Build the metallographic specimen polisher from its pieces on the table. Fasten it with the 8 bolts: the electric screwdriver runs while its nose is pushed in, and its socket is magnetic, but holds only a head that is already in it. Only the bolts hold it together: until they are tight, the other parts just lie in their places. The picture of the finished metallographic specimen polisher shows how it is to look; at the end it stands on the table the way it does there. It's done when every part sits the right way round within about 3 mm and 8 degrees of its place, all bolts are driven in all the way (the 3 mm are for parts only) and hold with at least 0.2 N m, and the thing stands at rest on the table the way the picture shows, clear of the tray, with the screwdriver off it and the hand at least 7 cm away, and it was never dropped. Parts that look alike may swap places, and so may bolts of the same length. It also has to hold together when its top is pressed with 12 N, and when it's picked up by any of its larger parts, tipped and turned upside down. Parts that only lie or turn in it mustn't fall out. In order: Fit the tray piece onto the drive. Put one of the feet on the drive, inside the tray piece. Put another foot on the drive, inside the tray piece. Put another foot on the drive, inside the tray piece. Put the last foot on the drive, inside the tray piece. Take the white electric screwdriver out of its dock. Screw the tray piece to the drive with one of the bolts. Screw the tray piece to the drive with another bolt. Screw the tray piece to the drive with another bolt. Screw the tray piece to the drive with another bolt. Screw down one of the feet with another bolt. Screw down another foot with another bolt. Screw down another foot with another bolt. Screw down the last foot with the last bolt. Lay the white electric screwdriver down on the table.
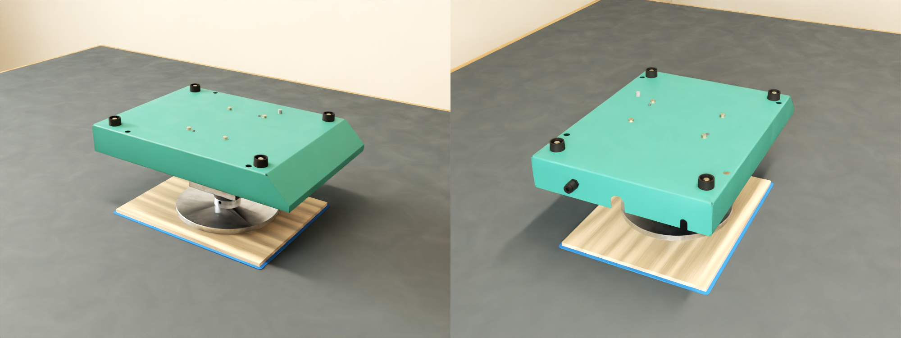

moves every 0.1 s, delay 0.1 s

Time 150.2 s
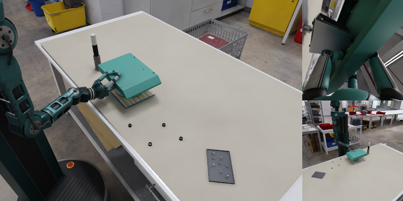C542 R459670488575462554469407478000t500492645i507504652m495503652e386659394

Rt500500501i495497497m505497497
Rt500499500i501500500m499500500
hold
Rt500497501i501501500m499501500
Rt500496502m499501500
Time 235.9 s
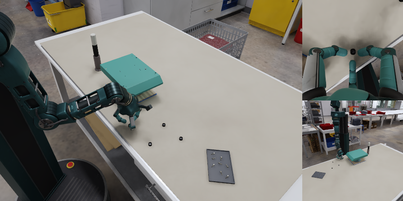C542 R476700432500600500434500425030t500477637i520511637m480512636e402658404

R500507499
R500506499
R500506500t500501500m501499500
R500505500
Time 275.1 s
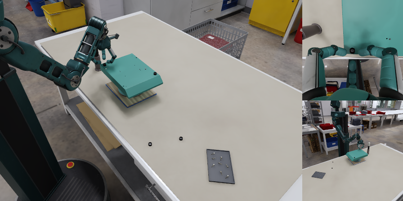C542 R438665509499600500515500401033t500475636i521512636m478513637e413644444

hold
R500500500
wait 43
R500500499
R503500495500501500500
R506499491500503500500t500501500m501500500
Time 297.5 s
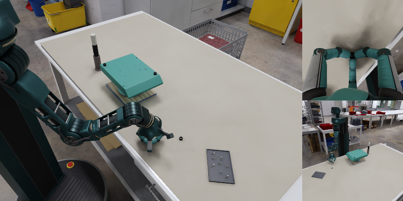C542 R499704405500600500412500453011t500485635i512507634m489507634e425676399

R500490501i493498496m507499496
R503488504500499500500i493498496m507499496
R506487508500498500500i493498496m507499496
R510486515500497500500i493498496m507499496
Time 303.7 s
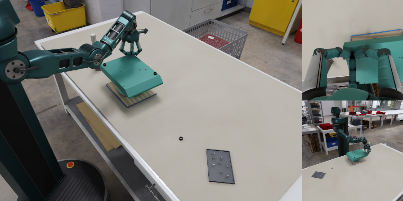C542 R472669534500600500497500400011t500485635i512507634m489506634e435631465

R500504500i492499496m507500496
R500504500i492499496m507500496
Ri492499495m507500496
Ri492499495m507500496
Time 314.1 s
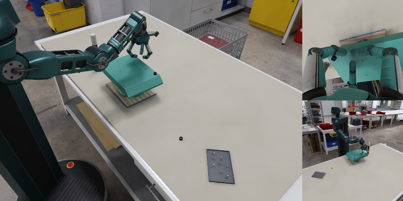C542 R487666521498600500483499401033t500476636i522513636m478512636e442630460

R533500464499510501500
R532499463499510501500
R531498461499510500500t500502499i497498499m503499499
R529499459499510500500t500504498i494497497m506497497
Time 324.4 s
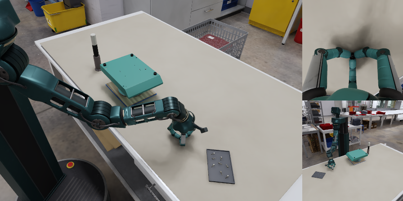C542 R533705413501600501412501453011t500486635i512507635m488507635e452656402

Ri494495495
R500499500i494495495m506495495
R500497499i494495495m506495495
R500493499i494495495m506495495
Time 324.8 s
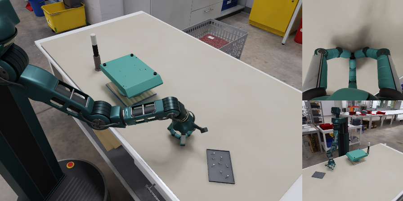C542 R533704413501600501412501453011t500486635i512507635m488507635e452656402

R499489500i494495495m506495495
R499486505500499500500i494495495m506495495
R499483510500498501500i494495495m506495495
R498480518500496501500i494495495m506495495
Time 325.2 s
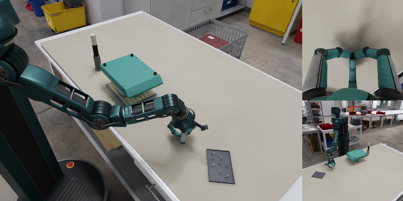C542 R533700414501600501412501452011t500486635i512507635m488507635e453656403

R497478526500495500500i494495495m506495495
R495477534500493500500i494495495m506495495
R493476538500492500500i494495495m506495495
R493479536500493500500i494495495m506495495
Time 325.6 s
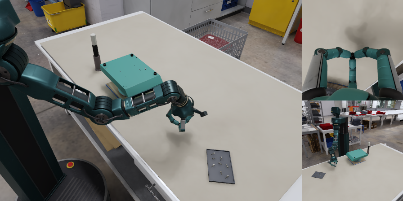C542 R532691424500600501416501445011t500486635i512507635m488507635e454653408

R493483531500494500500i494495495m506495495
R495487522500495501500i494495495m506495495
R497491513i494495495m506495495
R498496506500499500500i494495495m506495495
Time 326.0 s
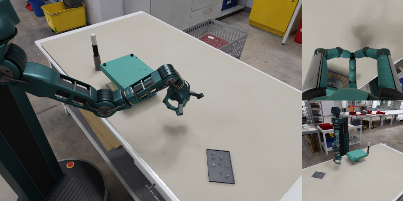C542 R529683438500600500422500438011t500486635i512507635m488507635e455651414

Ri494495495m506495496
Ri494494495m506495496
Ri494494495m506495495
Ri494494495m506495495
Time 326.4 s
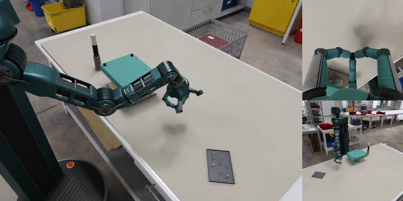C542 R528682439500600500422500437011t500486635i512507635m488507635e455651415

Ri494494495m506495495
Ri494494495m506495495
Ri494494495m506495495
Ri494494495m506495495 B500500498
R501500496i494494495m506495495 B500500491
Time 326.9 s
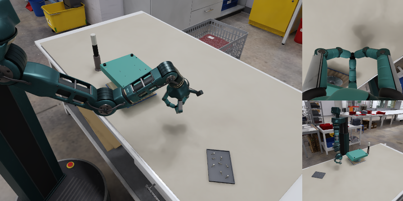C542 R528682439500600500422500437011t500486635i512507635m488507635e455651415

R502500488500502500500i494494495m506495495 B500500478
R504500477500504500500i494494495m506495495 B500500463
R504500469500506500500i494494495m506495495 B500500450
R502500466501506500500i494494495m506495495 B500500440
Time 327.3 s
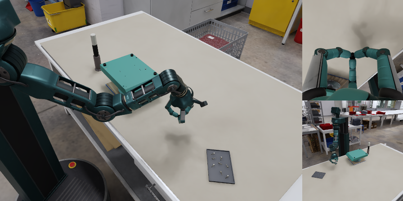C542 R531682420500600500415500447011t500486635i512507635m488507635e456651408

R500500470500505500500i494494495m506495496 B500500433
R499499477500504500500i494494495m506495496 B500500428
R498499484500503500500i494494495m506495496 B500500427
R498499491i494494495m505495495 B500500430
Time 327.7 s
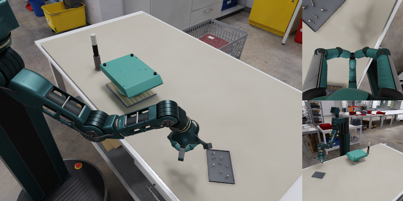C542 R528682375500600500404500472011t500486635i512507635m488507635e453651385

R500500500t500505497i494494495m505495495 B500500434
R502500507499499500500i494494495m505495495 B500500442
R505500515499497500500i494494495m505495496 B501500453
R508500522500496500500i494494495m505495496 B501500467
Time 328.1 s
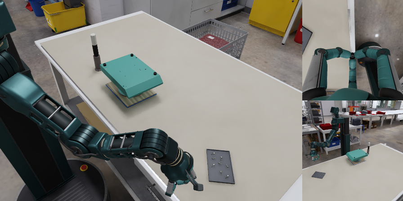C542 R519682346500600500400500491011t500486635i512507635m488507635e446651368

R511500527500495500500i494494495m505495496 B500500481
R513500530500494500500i494494495m505495496 B498500493
R512499529500494500500i494494495m505495496 B493500500
R508499523500496500500i494494495m505495496 B483500501
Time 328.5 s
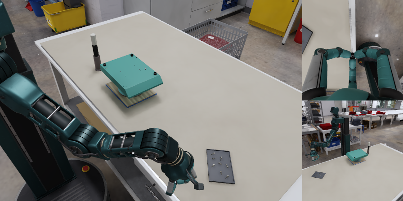C542 R521682351500600500401500488011t500486635i512507635m488507635e446651368

R503499514i494494495m505495496 B473500501
R499498507500499499500i494494495m505494496 B464500501
R499498504i494494495m505494496 B455500501
Ri494494495m505494496 B448500501
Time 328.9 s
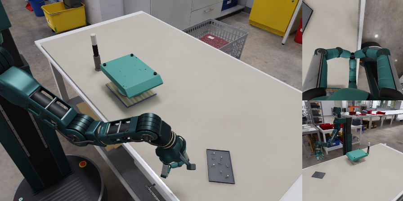C542 R515682366500600500401500485011t500486635i512507635m488507635e441650380

Ri494494495m505494496 B442500500
R499499500i494494495m505494496 B437500500
Ri494494495m505494496 B434500500
Ri494494495m505494496 B432500499
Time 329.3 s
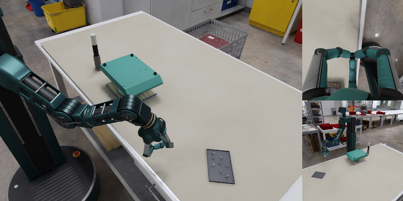C542 R499682386500600500401501485011t500486635i512507635m488507635e426651399

R499500499i495494495m505494496 B432500499
Ri495494495m505494496 B434500499
Ri495494495m505494496 B437500499
Ri495494496m505494496 B440500499
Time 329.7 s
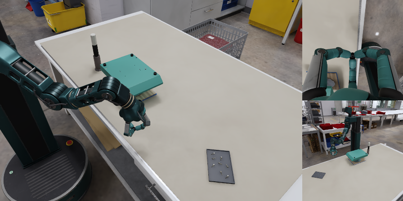C542 R480682409501600500401501485011t500486635i512507635m488507635e407651422

Ri495494496m505494496 B446500499
R501500501i495494496m505494496 B453500500
Ri495494495m505494496 B461500500
Ri495494495m505494496 B470500500
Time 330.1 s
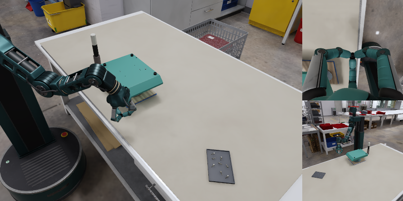C542 R467682427501600500401501485011t500486635i512507635m488507635e393651441

Ri495494495m505494496 B480500500
Ri495494496m505494496 B490500500
Ri495494496m505494496
R500501497i495494496m505494496
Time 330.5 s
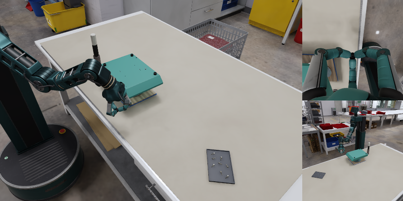C542 R462682434501600500401501485011t500486635i512507635m488507635e387651449

R500501498i495494495m505494496
Ri495494495m505494496
Ri495494495m505494496
Ri495494496m505494496
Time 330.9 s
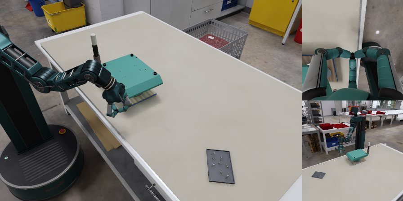C542 R462682433501600500401501485011t500486635i512507635m488507635e387651449

Ri495494496m505494496
Ri495494496m505494496
R500500501i495494496m505494496
Ri495494496m505494496
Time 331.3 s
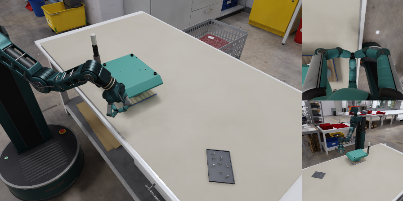C542 R462682433501600500401501485011t500486635i512507635m488507635e387651449

R500500500i495494495m505494496
Ri495494495m505494496
Ri495494496m505494496
Ri495494496m505494496
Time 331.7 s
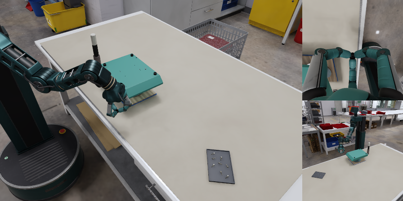C542 R462682433501600500401501485011t500486635i512507635m488507635e387651449

Ri495494496m505494496
Ri495494496m505494496
Ri495494496m505494496
Ri495494496m505494496
Ri495494496m505494496
Ri495494496m505494496
Ri495494496m505494496
Ri495494496m505494496
Ri495494496m505494496
Ri495494496m505494496
Ri495493496m505494496
Ri495493496m505494496
Ri495493495m505494496
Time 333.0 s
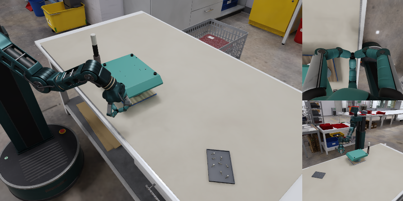C542 R462682433501600500401501485011t500486635i512507635m488507635e387651449

Ri495493495m505494496
Ri495493495m505494496
Ri495493496m505494496
Ri495493496m505494496
Ri495493495m505494496
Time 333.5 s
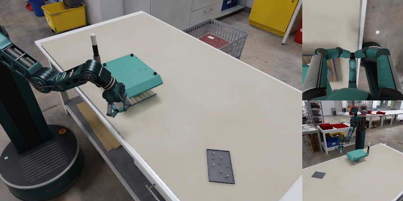C542 R462682433501600500401501485011t500486635i512507635m488507635e387651449

Ri495493495m505494496
Ri495493495m505494496
Ri495493495m505494496
Ri495493495m505494496
Ri495493495m505494496
Ri495493495m505494496
Ri495493495m505494496
Ri495493495m505494496
Ri495493495m505494496
Ri495493495m505494496
Ri495493495m505494496
Ri495493495m505494496
Ri495493495m505494496
Ri495493495m505494496
Ri495493495m504494496
Ri495493495m504494496
Ri495493495m504494496
Ri495493495m504494496
Ri495493495m504494496
Ri495493495m504494496
Ri495493495m504494496
R500499500i495493495m504494496
R501496503500498500500i495493495m504494496
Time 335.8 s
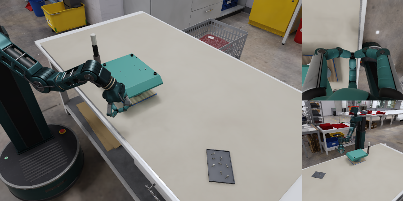C542 R462682433501600500401501485011t500486635i512507635m488507635e387651449

R503491507500496500500i495493495m504494496
R506486513500493500500i495493495m504494496
R508482518500490500500i495493495m504494496
R510478524500487500500i495493495m504494496
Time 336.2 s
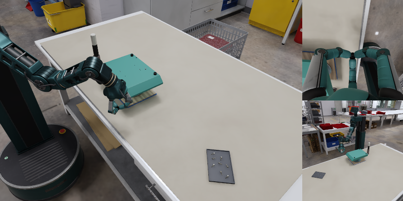C542 R464679436501600500402501479011t500486635i512507635m488507635e389649450

R511477530500485500500i495493495m504494496
R511477536500483500500i495493495m504494496
R509480539500483500500i495493495m504494496
R507485536500484500500i495493495m504494496
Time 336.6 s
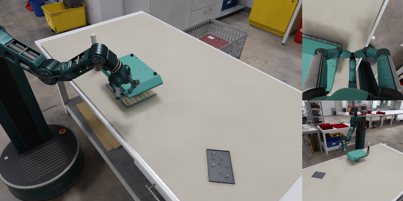C542 R468669448501600500409500458011t500486635i512507635m488507635e395642454

R505491531501487500500i496493495m504494496
R503498525501490501500i496493495m504494496
R501504518500493500500i496493496m504494496
R500508510500496500500i496493496m504494496
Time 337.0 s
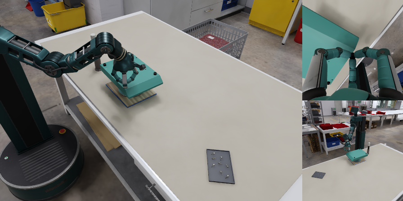C542 R470665462500600500420500441011t500486635i512507635m488507635e398637460

R500509504500498500500i496493496m504494496
R500507501i496493496m504494496
R500504500i496493496m504494496
R500502499i496493496m504494496
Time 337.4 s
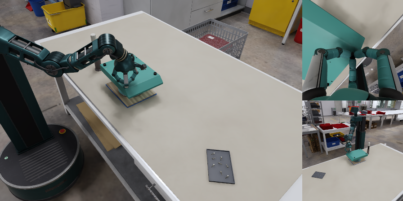C542 R471668465500600500422500437011t500486635i512507635m488507635e398639461

Ri496493496m504494496
Ri496493496m504494496
Ri496493496m504494496
Ri496493496m504494496
Ri496493496m504494496
Ri496493496m504494496
Ri496493496m504494496
Ri496493496m504493496
Ri496493496m504493496
Ri496493496m504493496
Ri496493496m504493496
Ri496493496m504493496
Ri496493496m504493496
Ri496493496m504493496
Ri496493496m504493496
Ri496493496m504493496
Ri496493496m504493496
Ri496493496m504493496
Ri496493496m504493496
Ri496493496m504493496
Ri496493496m504493496
Ri496493496m504493496
Ri496493496m504493496
R500503501i496493496m504493496
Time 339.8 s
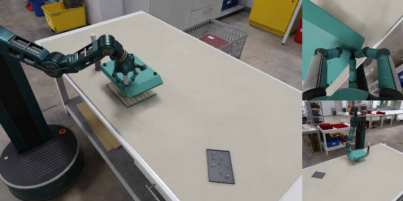C542 R471669465500600500422500437011t500486635i512507635m488507635e397639461

R499506501i496493496m504493496
R499506500i496493496m504493496
R500504500i496493496m504493496
R500503500i496493496m504493496
